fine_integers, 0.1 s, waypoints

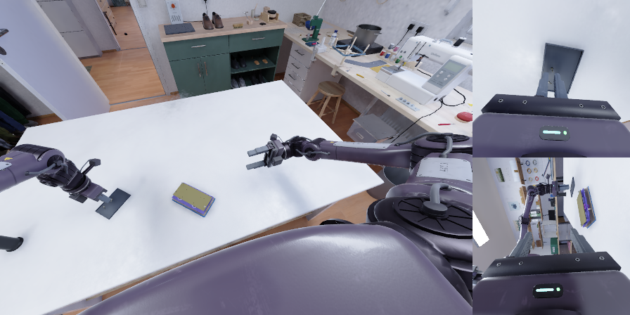R 432 -187 169, 0 100 1, 0 1 -100, 78. L 530 403 37, 0 0 -100, -62 -78 0, 11. Base. Camera 125 -24 656, 56 -19 -81, -33 -95 0
43235,-18672,16893,-15641,-3,-8,7762,53006,40313,3656,29644,-10294,20,1092,0,0,0

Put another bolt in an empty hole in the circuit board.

43211,-18709,16884,-15662,49,52,7761,53384,40183,3456,29544,-10342,91,1092,0,-36,-3
